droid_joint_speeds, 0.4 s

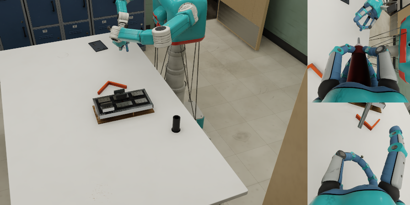R joints 53 46 -72 120 -132 35 -51, 387 -7 131, 24 76 -60, 82 -49 -30, 0, tips 0 -4 111, 84 0 117, 0 5 111, -83 0 118. L joints 74 65 -77 102 -43 59 -76, 413 142 232, -25 -70 -67, -23 -63 74, 26, tips 0 20 122, 20 0 122, 0 -19 122, -19 0 122. Torso joints 454. Base. Camera 754 2011 1233, -22 -76 -61, -96 28 1

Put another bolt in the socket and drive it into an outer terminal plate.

[-0.07, -0.18, -0.06, -0.12, -0.41, -0.28, -0.35, 1.00, 0.000, 0.000, 0.000, 0.000, 0.000, 0.000, 0.000, 0.000, 0.000, 0.000, 0.000, 0.000, 0.00, 0.00, 0.00, 0.00, 0.00, 0.00, 0.00, 0.91, 0.000, 0.000, 0.000, 0.000, 0.000, 0.000, 0.000, 0.000, 0.000, 0.000, 0.000, 0.000, 0.000, 0.000, 0.000, 0.000]
